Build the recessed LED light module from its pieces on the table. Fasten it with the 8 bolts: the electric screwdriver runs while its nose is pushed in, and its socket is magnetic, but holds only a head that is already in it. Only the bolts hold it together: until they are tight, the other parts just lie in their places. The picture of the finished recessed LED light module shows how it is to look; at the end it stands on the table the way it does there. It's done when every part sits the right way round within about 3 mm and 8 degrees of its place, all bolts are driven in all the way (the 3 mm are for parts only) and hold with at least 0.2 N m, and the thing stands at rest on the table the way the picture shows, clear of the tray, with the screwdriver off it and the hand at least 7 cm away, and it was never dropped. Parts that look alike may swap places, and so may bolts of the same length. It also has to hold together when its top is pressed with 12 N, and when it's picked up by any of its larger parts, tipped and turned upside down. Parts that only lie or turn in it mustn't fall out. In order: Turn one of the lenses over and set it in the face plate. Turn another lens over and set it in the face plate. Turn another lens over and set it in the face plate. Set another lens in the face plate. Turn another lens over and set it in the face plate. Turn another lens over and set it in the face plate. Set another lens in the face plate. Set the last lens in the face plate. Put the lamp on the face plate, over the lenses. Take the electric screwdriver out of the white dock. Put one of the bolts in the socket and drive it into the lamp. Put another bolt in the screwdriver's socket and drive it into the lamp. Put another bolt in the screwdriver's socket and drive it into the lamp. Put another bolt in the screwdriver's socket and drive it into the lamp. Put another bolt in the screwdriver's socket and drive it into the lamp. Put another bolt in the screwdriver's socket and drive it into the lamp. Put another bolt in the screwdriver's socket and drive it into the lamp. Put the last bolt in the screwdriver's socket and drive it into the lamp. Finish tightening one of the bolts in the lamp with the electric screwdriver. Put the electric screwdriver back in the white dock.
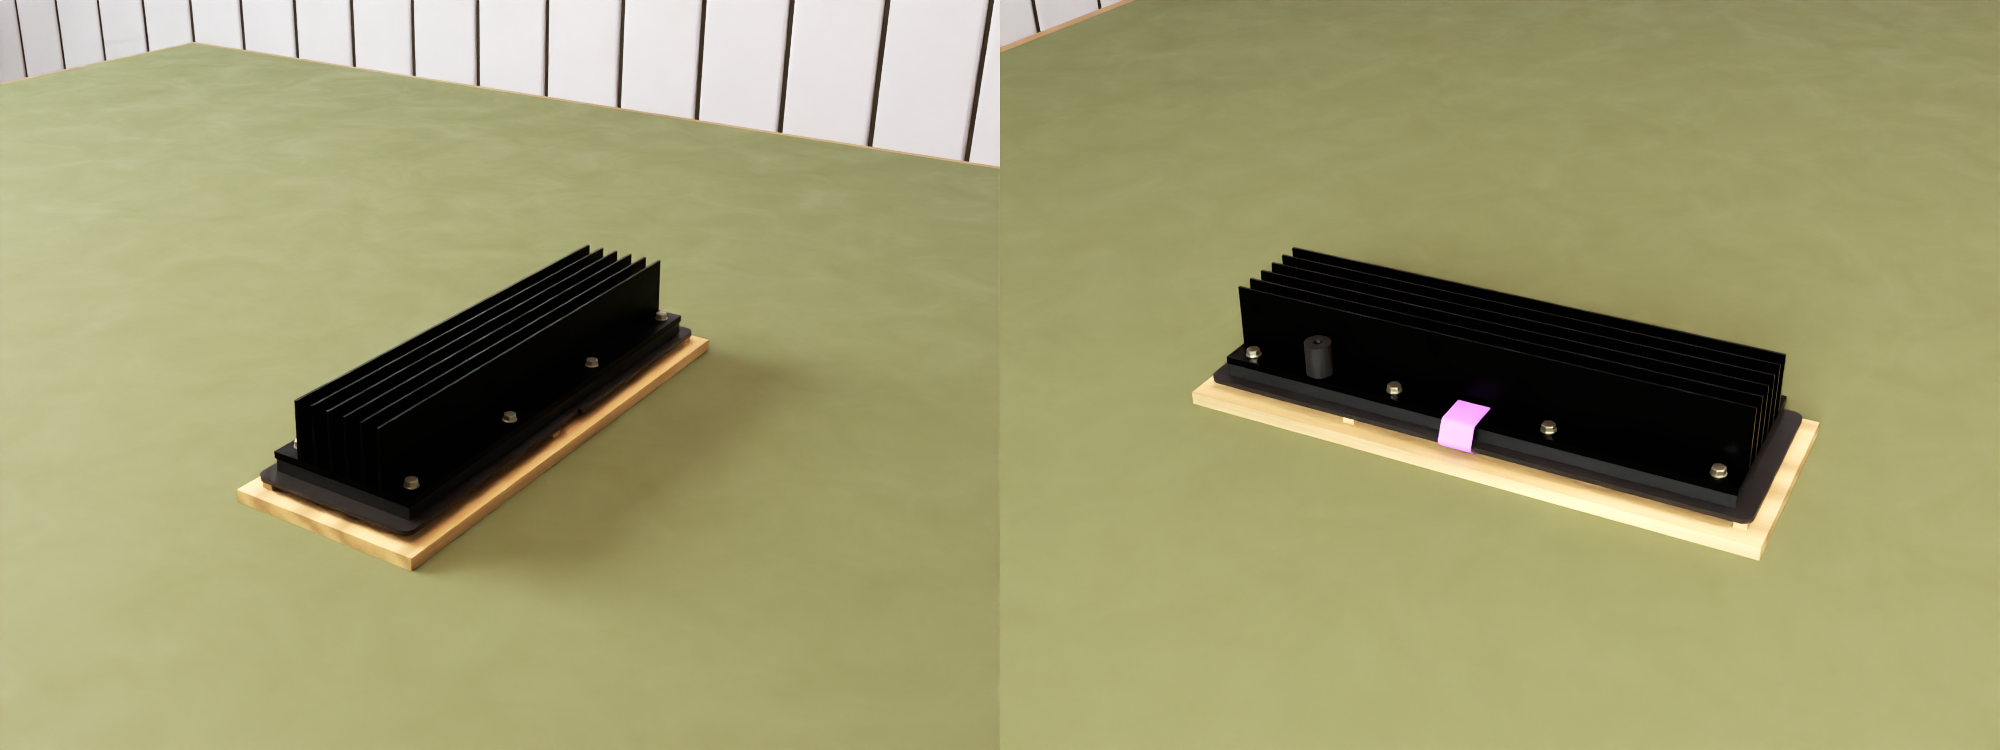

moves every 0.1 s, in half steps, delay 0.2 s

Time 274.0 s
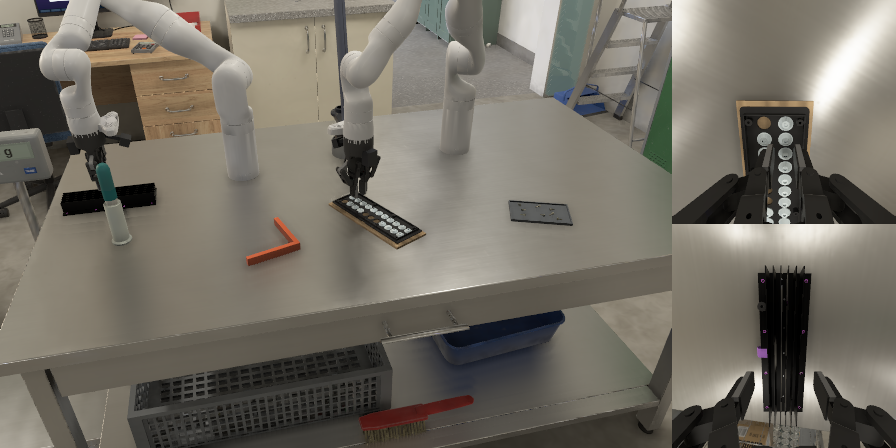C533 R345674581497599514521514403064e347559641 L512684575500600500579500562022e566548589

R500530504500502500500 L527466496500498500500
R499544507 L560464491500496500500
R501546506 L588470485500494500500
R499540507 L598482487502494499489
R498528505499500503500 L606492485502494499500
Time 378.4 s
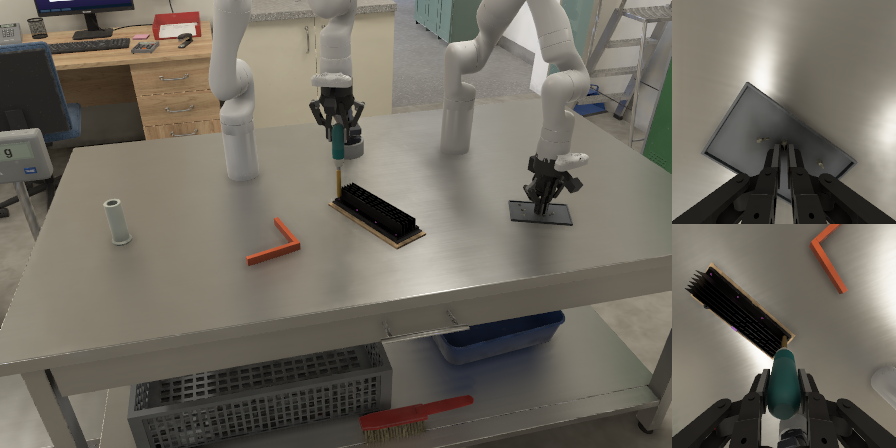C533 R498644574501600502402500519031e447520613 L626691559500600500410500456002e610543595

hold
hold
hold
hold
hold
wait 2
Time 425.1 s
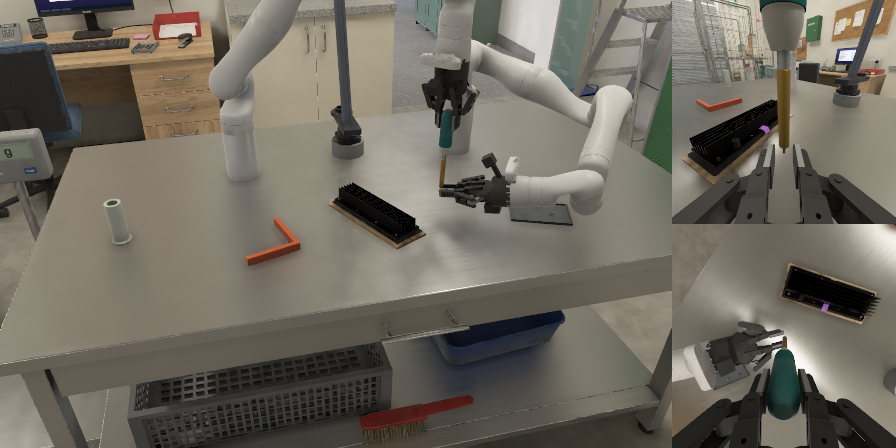C533 R562631561501600501419500558031e491544594 L565676560409517538539500592020e673640596

R500482500 L500500500
R500486500
hold
hold
hold
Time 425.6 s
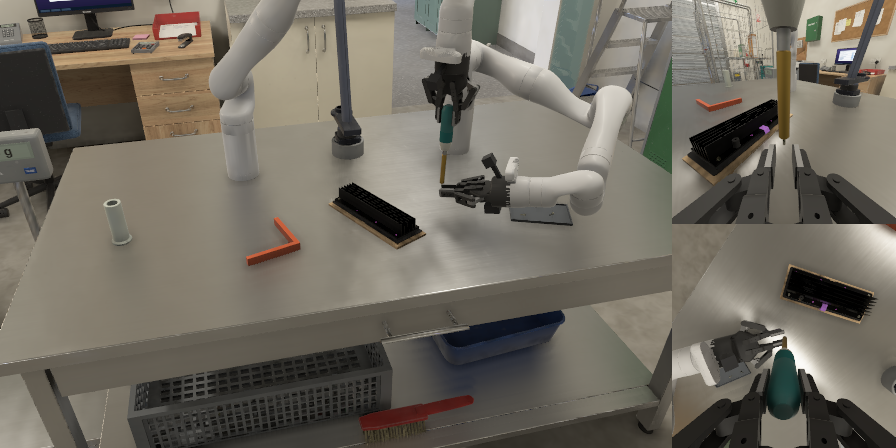C533 R562628561501600500419501558031e491544594 L565676560409517539539500592018e673640596

hold
hold
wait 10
R495492498 L510498498
R488484499 L522496494499498498500
R463484497499504498500 L533496491495488485500
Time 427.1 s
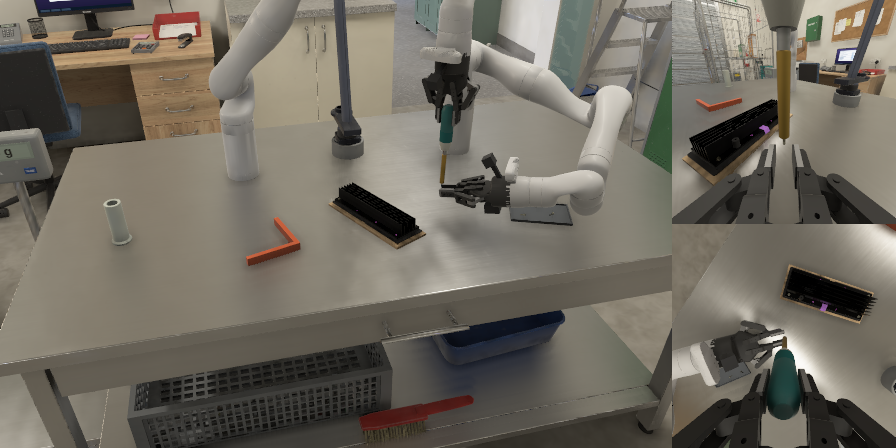C533 R562628561501600501419501558031e491544594 L565676560409517539539500592018e673640596

R433494499500506500500 L540498492490478469500
R411502498500506500500 L544500495487470459500
R405504501500506500500 L542504495487468455492
R404506503498508501500 L539506497490466451500
R402508500499508503500 L539504497494464450500
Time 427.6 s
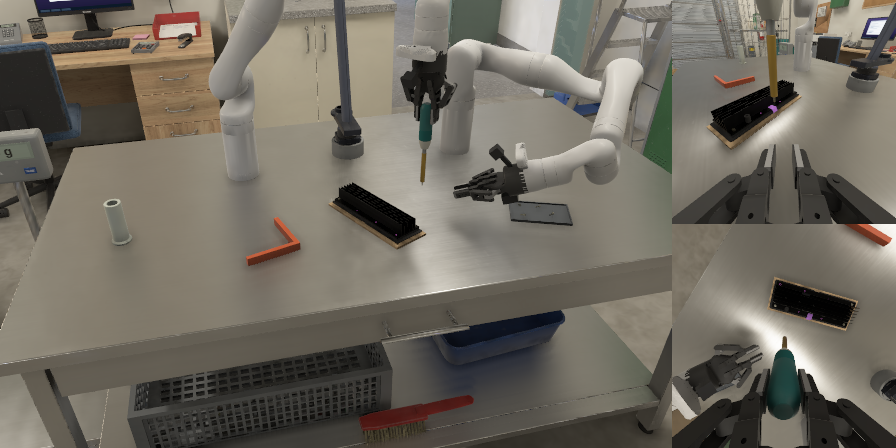C533 R547627561502600500421501561031e480536597 L574676558410539522524499597018e681626606

R400510499500508500500 L539504497496462451500
R396514501500508500500 L539504497498458450500
R401520501500508500500 L539504499502456453500
R412522497499506503500 L538502500505452460500
R431522495499504503500 L536502501510450464500
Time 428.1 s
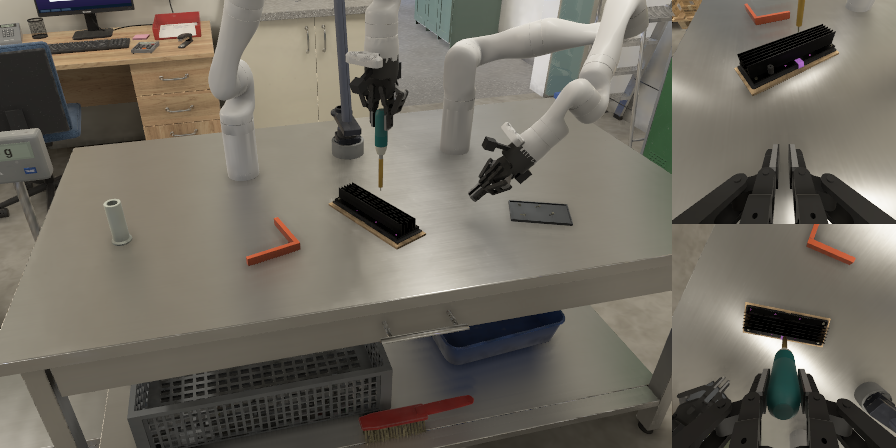C533 R521630561502600499426502567031e461525603 L584678557434574494489499599010e679586618

R463520496 L533502500511448468500e364352489
R486518498500502500500 L532502498510448471500
R498510501 L531502501510446475500
R501504502 L527500501513446481500
L522498500512446483500
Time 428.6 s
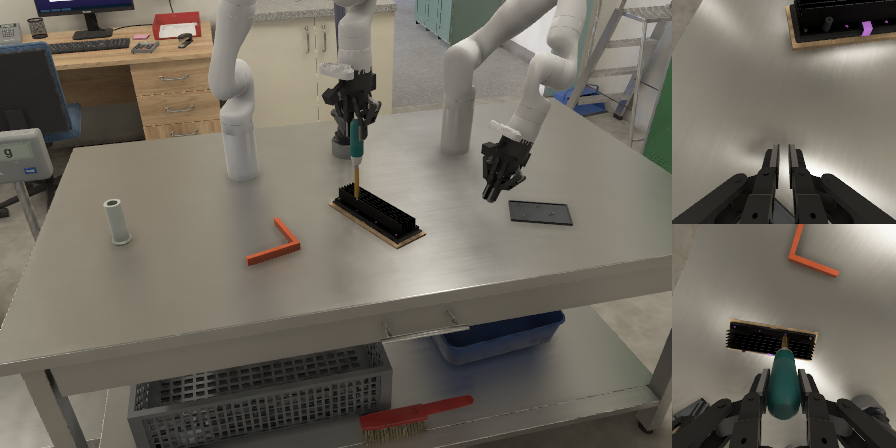C533 R509636560501600499428502569031e453523606 L593679557465591479446499584010e651548618

L524498500511444486500
L523500502513444490500
L522502500514442491500
L521502501514440491500
L521500503513440494500
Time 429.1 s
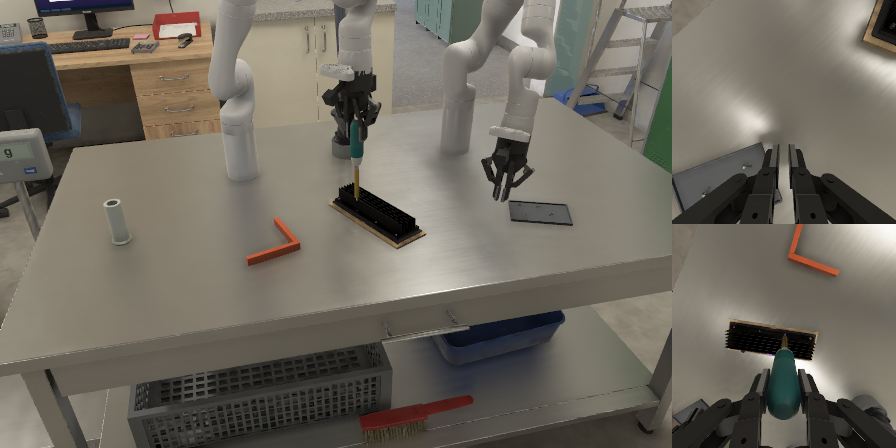C533 R509636560501600499428502569031e453523606 L600679557489597478409499542010e619533613

L522500505512438497500
L522502505512438497500
L520502504511438499500
L520502504511438499500
L519504502512438501500
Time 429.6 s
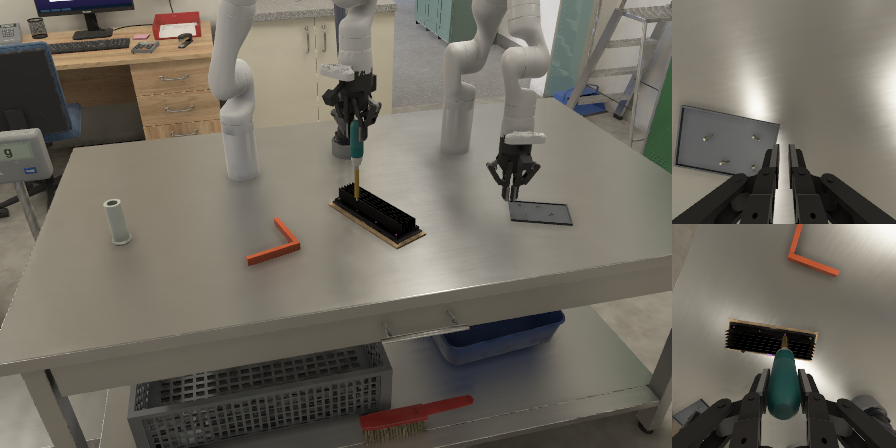C533 R509636560501600499428502569031e453523606 L605679558500599485400499493010e605532609

L518504500510438502500
L519506502509438505500
L519506502509438505500
L519508502509442505500
L515514504507448506500
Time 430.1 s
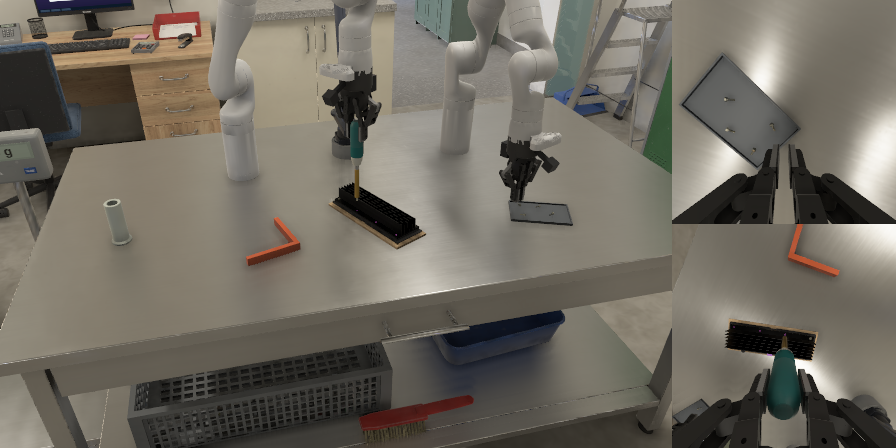C533 R509636560502600499428502569031e453523606 L611680559503600496424499435010e597534603

L511520504504464505500
L504524500501482502500
L502518499
L502510499500500500500
hold
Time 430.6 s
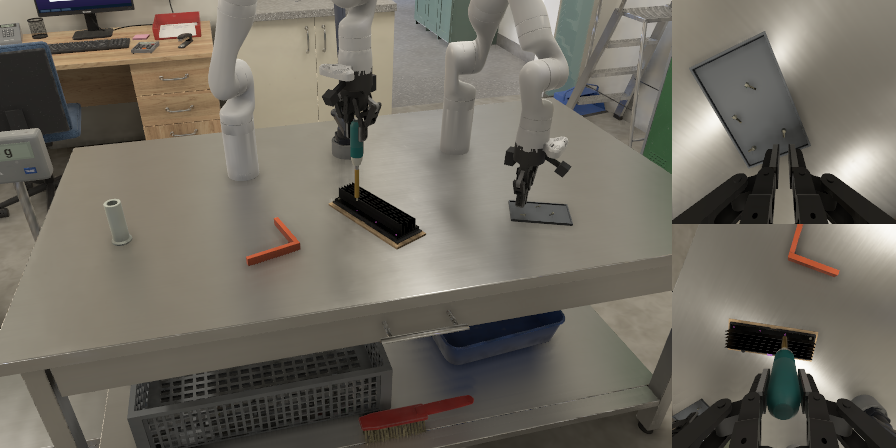C533 R509636560502600499428502569031e453523606 L613684559501600500445500416010e598537599

hold
hold
hold
hold
hold
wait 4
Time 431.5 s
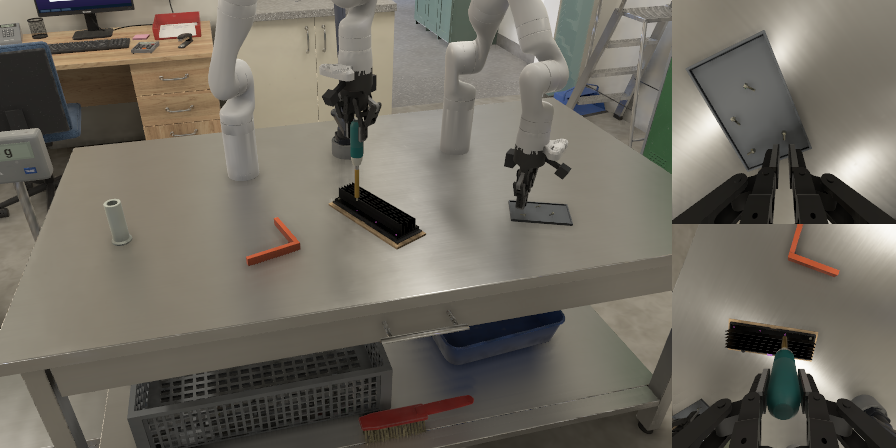C533 R509636560502600499428502569031e453523606 L613685559500600500445500417010e598538598

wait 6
R500500500 L500504500
R500506500 L500514500500496500500
R498516501 L498522501500492500500
R498526501 L500526500
R498528501 L500524500
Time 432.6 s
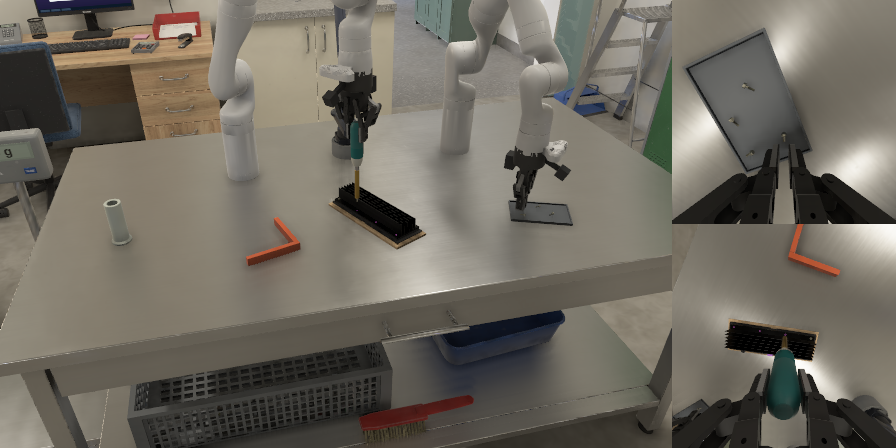C533 R509638560502600499428502569031e454523605 L613688559501600500447500415010e598540596

R500522500 L501516502500498500500
R500514500 L500506500
R498510501
R498508501 L500502500500500500495
L500502500500500500495
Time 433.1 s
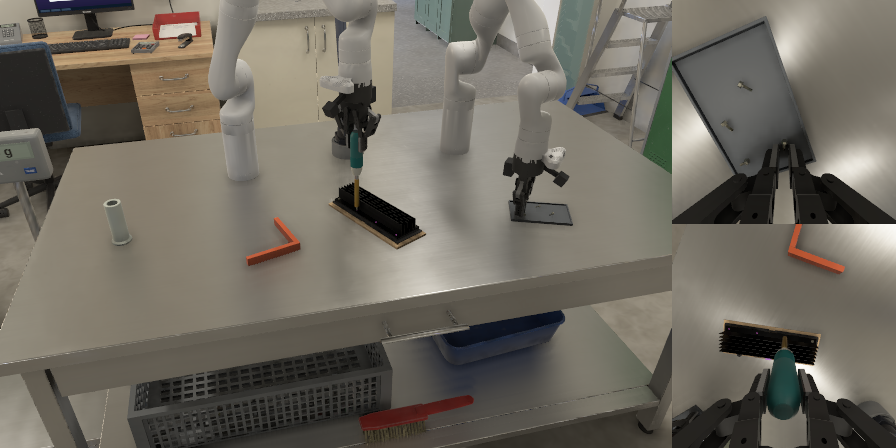C533 R509643561502600499428502569031e456524604 L613691559501600500449500414010e599541593

L500502500500500500495
L498496501
hold
L500502500
hold
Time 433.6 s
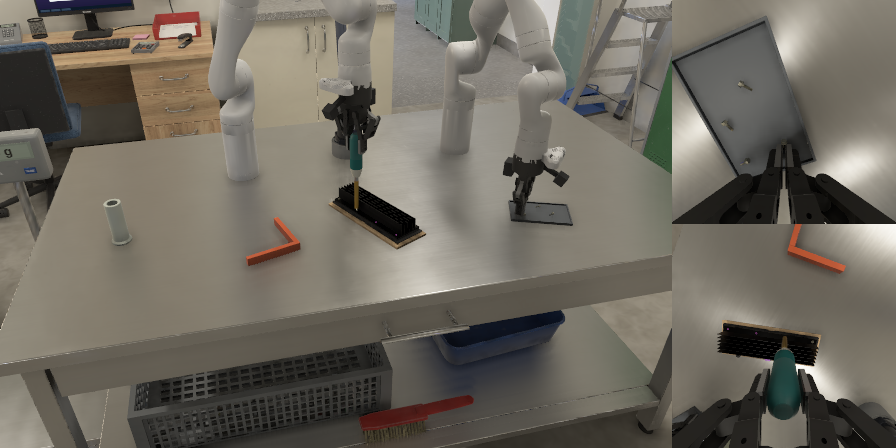C533 R509644561502600499428502569031e456524604 L613691559501600500449500414002e599541594

L500504500
hold
hold
hold
hold
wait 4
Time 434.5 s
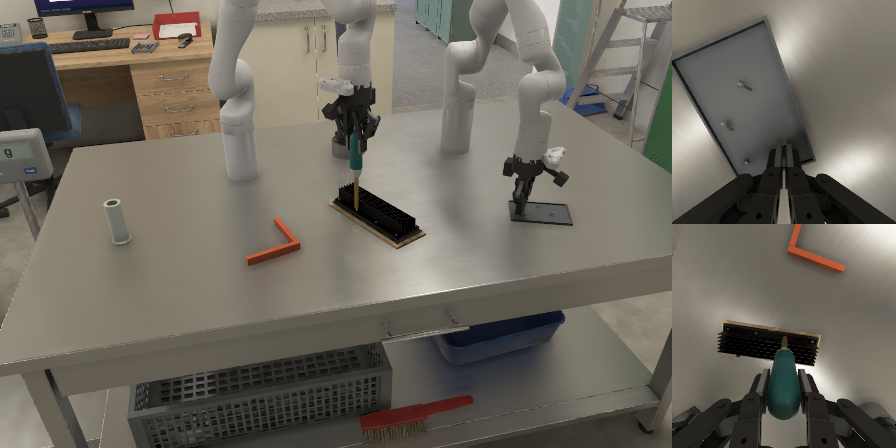C533 R509644561502600499428502569031e456524604 L613691559501600500449500414002e599541593

hold
hold
hold
hold
hold
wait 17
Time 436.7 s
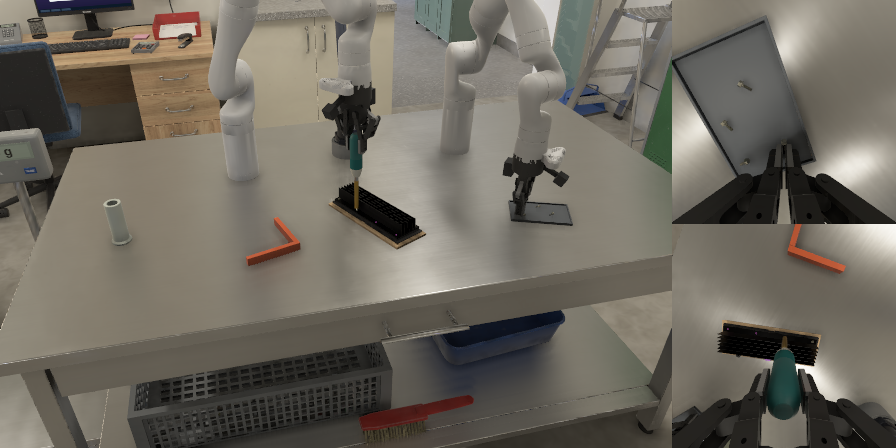C533 R509644561502600499428502569031e456524604 L613691559501600500449500414002e599541593

hold
hold
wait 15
Le488504494
hold
hold
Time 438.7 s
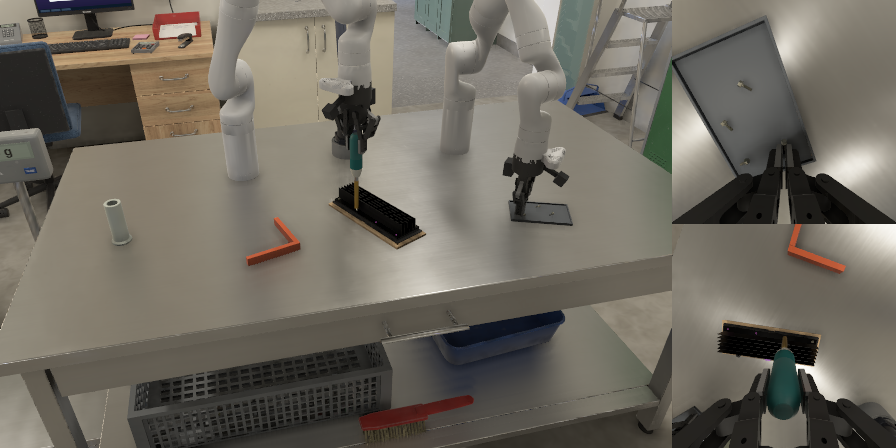C533 R509644561502600499428502569031e456524604 L613691559501600500449500414002e599541593

hold
R500498500501500502500
hold
hold
R500500500
hold
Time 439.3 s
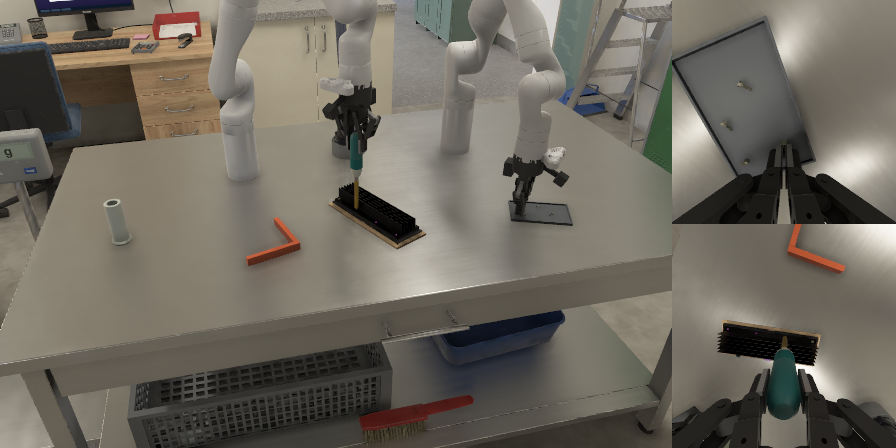C533 R509644561501600499428502569031e456524604 L613691559501600500449500414002e597542593

hold
hold
hold
hold
R500500500 L500498500
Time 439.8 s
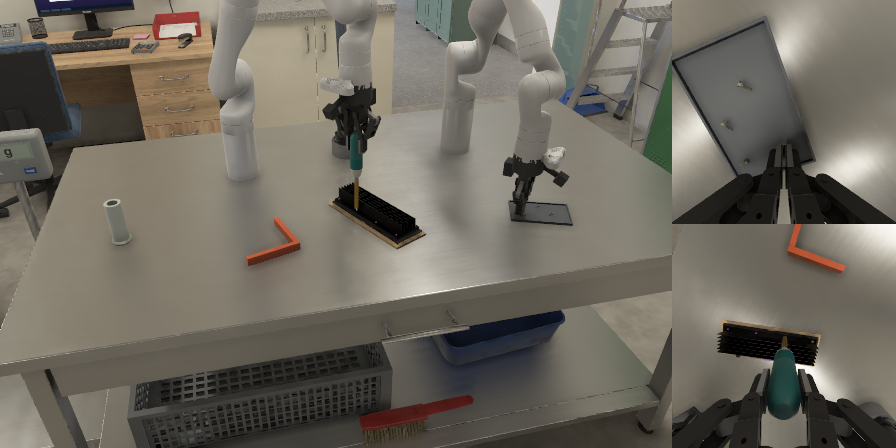C533 R509644561501600499428502569031e456524603 L613691559501600500449500414002e597542593

R500504500 L498488501500502500500
R500508500 L495476498500510500500
R500512500 L483468493499526498500
R498516501 L472468491496544495500
R498518501 L463472491496556495500
R498516501 L461476492496560495500
